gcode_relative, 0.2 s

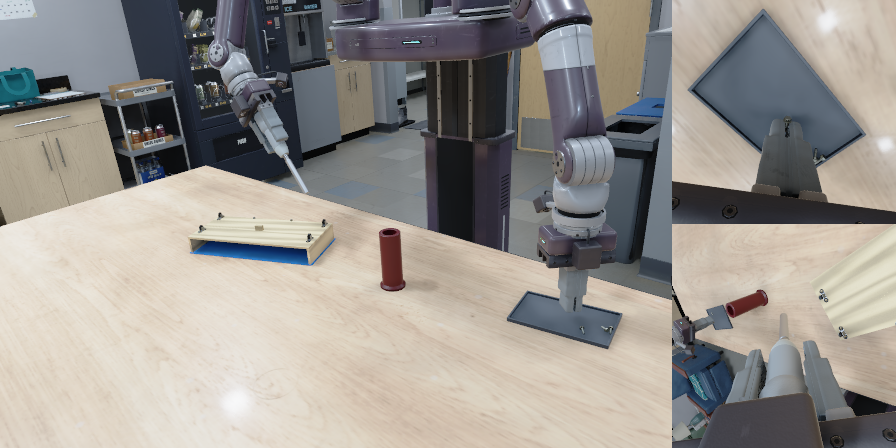R 436 -66 248, 2 64 -77, 0 -77 -64, 35. L 341 523 39, 0 0 -100, -74 68 0, 2. Base. Camera 1031 804 487, -59 -70 -39, -73 67 -10

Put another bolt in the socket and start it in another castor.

T1 G91 G1 X-0.1 Y4.7 Z-4.2 A0.0 B0.0 C0.0 S0.0
T2 G91 G1 X0.8 Y-9.7 Z26.0 A-0.3 B0.0 C0.5 S0.0
